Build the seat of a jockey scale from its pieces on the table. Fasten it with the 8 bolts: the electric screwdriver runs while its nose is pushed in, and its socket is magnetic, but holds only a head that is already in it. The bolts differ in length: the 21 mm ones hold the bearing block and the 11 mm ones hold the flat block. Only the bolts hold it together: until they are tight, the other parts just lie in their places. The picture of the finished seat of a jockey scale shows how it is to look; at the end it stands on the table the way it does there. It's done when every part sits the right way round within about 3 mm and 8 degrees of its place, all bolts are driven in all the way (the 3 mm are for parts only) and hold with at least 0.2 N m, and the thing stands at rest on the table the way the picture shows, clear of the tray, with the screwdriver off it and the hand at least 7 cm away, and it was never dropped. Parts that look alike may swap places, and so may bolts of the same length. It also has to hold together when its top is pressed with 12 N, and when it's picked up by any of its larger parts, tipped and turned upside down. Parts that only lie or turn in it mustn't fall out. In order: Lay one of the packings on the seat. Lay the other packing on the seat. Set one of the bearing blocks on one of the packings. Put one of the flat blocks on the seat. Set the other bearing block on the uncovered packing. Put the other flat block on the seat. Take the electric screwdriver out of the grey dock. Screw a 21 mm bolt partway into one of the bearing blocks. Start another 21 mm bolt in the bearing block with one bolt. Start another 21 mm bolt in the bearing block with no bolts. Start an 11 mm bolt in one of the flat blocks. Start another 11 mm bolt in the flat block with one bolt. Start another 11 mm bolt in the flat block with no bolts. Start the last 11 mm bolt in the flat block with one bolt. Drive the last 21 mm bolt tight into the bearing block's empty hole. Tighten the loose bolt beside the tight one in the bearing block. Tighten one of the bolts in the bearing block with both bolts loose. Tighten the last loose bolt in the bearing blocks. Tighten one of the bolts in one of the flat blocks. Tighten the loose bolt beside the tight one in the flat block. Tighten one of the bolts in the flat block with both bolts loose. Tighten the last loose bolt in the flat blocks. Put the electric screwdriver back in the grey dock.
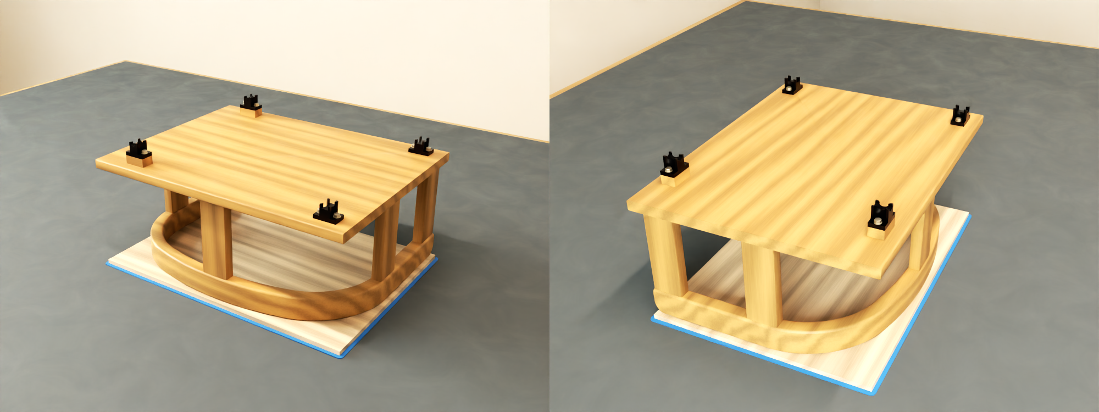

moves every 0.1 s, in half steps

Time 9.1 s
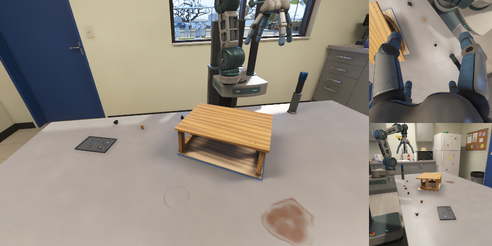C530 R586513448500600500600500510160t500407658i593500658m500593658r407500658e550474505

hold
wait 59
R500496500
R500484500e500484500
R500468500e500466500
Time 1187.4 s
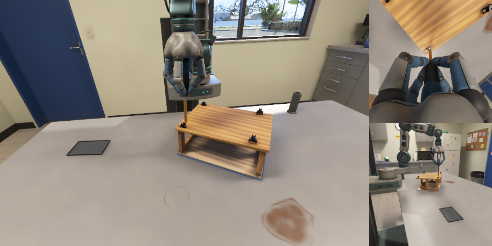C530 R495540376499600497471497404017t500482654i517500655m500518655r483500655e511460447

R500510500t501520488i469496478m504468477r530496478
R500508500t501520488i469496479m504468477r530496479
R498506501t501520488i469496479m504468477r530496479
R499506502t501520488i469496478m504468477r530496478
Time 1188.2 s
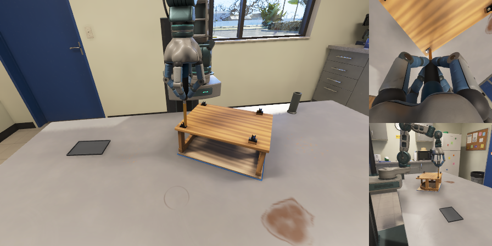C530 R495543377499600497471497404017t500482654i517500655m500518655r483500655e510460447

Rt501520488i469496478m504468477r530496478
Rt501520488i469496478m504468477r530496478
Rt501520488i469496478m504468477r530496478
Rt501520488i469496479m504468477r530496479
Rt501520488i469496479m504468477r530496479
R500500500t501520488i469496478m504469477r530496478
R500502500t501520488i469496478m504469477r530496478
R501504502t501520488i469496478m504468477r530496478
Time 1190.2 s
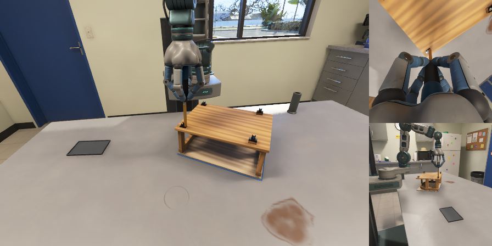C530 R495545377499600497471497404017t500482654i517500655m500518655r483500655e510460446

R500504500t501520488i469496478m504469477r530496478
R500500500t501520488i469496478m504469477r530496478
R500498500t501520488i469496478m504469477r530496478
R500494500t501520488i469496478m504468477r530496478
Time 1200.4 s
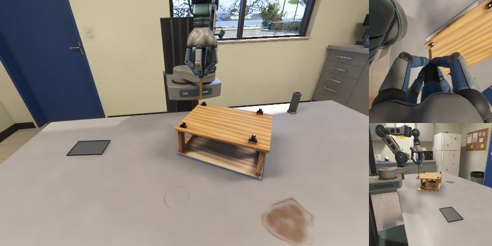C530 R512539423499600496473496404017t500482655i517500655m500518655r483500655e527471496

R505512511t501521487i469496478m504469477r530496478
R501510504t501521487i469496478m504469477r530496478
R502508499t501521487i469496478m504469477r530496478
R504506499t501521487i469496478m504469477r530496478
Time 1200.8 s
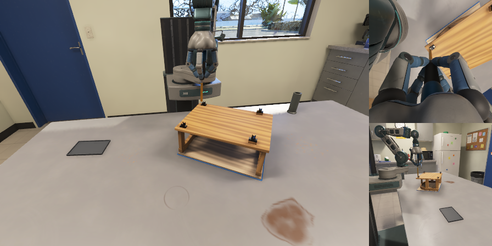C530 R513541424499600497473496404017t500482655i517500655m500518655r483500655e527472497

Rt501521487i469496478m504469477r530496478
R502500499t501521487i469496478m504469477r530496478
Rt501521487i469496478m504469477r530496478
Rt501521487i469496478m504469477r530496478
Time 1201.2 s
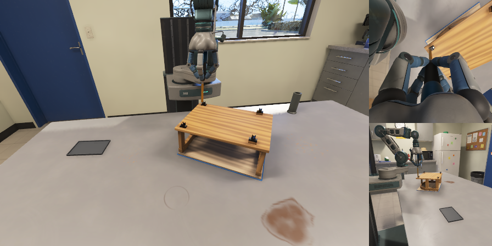C530 R514542424499600497473497404017t500482655i517500655m500518655r483500655e527471497

Rt501521487i469496478m504469477r530496478
Rt501521487i469496478m504469477r530496478
Rt501521487i469496478m504469477r530496478
Rt501521487i469496478m504469477r530496478
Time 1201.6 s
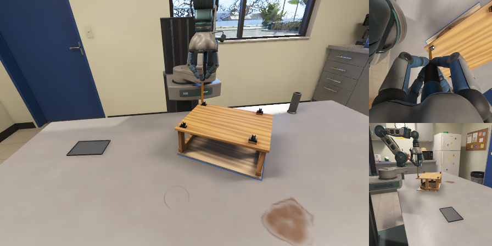C530 R514542424499600497473497404017t500482655i517500655m500518655r483500655e527471497

R498498499t501521487i469496478m504469477r530496478
R498500499t501521487i469496478m504469477r530496478
R498502499t501521487i469496478m504469477r530496478
R499504498t501521487i469496478m504469477r530496478
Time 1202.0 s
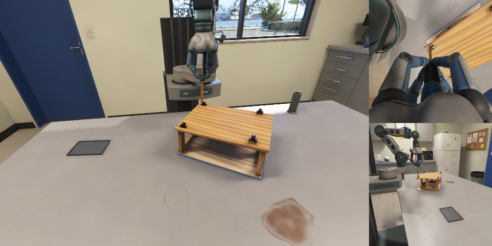C530 R513542424499600497473497404017t500482655i517500655m500518655r483500655e527471497

R499504498t501521487i469496478m504469477r530496478
R500504500t501521487i469496478m504469477r530496478
R500504500t501521487i469496478m504469477r530496478
R500508500t501521487i469496478m504469477r530496478
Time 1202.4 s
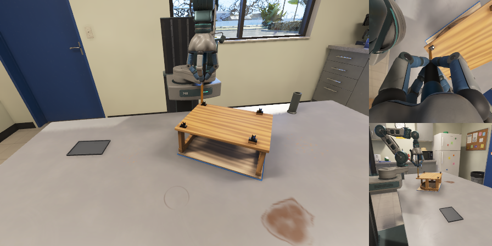C530 R513543424499600496473496404017t500482655i517500655m500518655r483500655e527471497

R500510500t501521487i469496478m504469477r530496478
R500510500t501521487i469496478m504469477r530496478
Rt501521487i469496478m504469477r530496478
Rt501521487i469496478m504469477r530496478
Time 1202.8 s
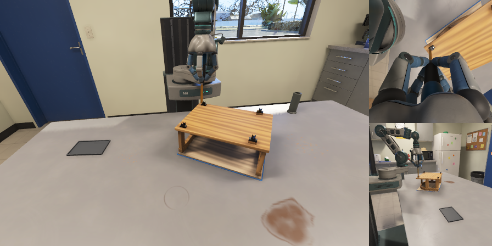C530 R513544424499600497472496404017t500482655i517500655m500518655r483500655e527471497

Rt501521487i469496478m504469477r530496478
Rt501521487i469496478m504469477r530496478
Rt501521487i469496478m504469477r530496478
Rt501521487i469496478m504469477r530496478
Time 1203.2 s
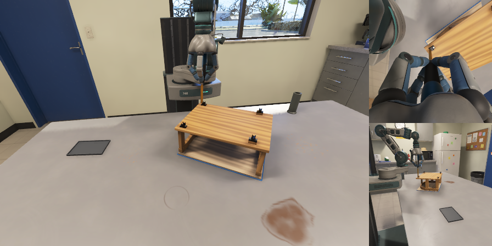C530 R513544424499600497473497404017t500482655i517500655m500518655r483500655e527471496

Rt501521487i469496478m504469477r530496478
Rt501521487i469496478m504469477r530496478
R500504500t501521487i469496478m504469477r530496478
Rt501521487i469496478m504469477r530496478
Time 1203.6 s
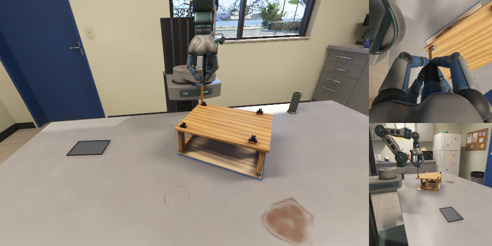C530 R514544424499600497473497404017t500482655i517500655m500518655r483500655e527471496

Rt501521487i469496478m504469477r530496478
Rt501521487i469496478m504469477r530496478
Rt501521487i469496478m504469477r530496478
R501504502t501521487i469496478m504469477r530496478
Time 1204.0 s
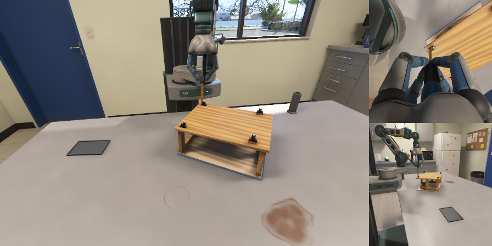C530 R514544424499600497473497404017t500482655i517500655m500518655r483500655e527471496

Rt501521487i469496478m504469477r530496478e509498502
Rt501521487i469496478m504469477r530496478
R500506500t501521487i469496478m504469477r530496478
Rt501521487i469496478m504469477r530496478
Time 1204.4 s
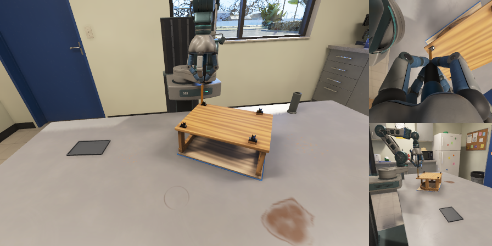C530 R514544424499600496473496404017t500482655i517500655m500518655r483500655e528471497

Rt501521487i469496478m504469477r530496478e510498499
Rt501521487i469496478m504469477r530496478
R500504500t501521487i469496478m504469477r530496478e512494497
Rt501521487i469496478m504469477r530496478
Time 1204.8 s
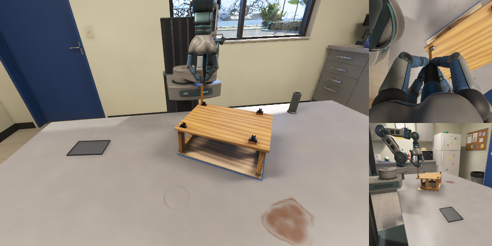C530 R514544424499600497473497404017t500482655i517500655m500518655r483500655e530470496

Rt501521487i469496478m504469477r530496478e512494497
Rt501521487i469496478m504469477r530496478
Rt501521487i469496478m504469477r530496478e510494497
Rt501521487i469496478m504469477r530496478
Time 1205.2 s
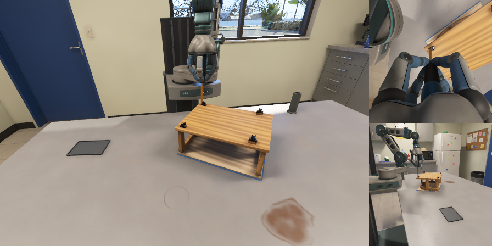C530 R513544424500600497473497404017t500482655i517500655m500518655r483500655e532469495

Rt501521487i469496478m504469477r530496478e508494498
Rt501521487i469496478m504469477r530496478
Rt501521487i469496478m504469477r530496478e508494498
Rt501521487i469496478m504469477r530496478
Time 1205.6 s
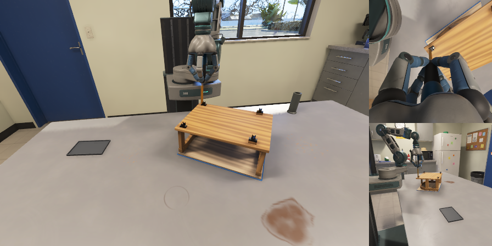C530 R513544424500600497473497404017t500482655i517500655m500518655r483500655e534468495

R500506500t501521487i469496478m504469477r530496478e507492496
Rt501521487i469496478m504469477r530496478
Rt501521487i469496478m504469477r530496478e508494498
Rt501521487i469496478m504469477r530496478
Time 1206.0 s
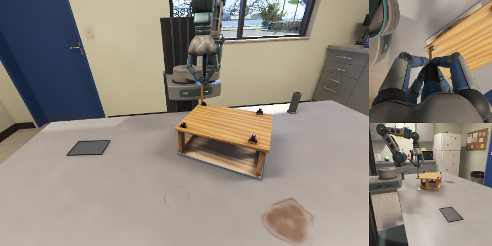C530 R513544424500600497473497404017t500482655i517500655m500518655r483500655e535467494

Rt501521487i469496478m504469477r530496478
R500506500t501521487i469496478m504469477r530496478e505492496
Rt501521487i469496478m504469477r530496478
Rt501521487i469496478m504469477r530496478
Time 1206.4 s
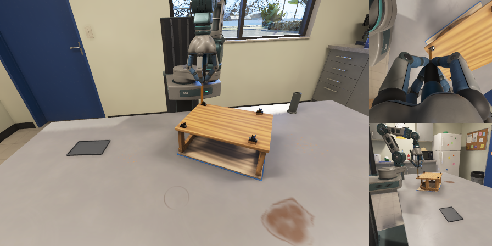C530 R514544424500600497473497404017t500482655i517500655m500518655r483500655e536466493

Rt501521487i469496478m504469477r530496478e505494496
Rt501521487i469496478m504469477r530496478
Rt501521487i469496478m504469477r530496478
R500506500t501521487i469496478m504469477r530496478e505494496
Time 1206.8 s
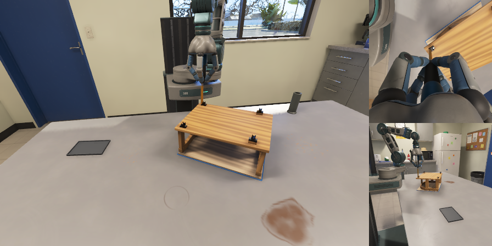C530 R514545424499600497473497404017t500482655i517500655m500518655r483500655e537465493

Rt501521487i469496478m504469477r530496478
Rt501521487i469496478m504469477r530496478
Rt501521487i469496478m504469477r530496478
R500506500t501521487i469496478m504469477r530496478e503492497
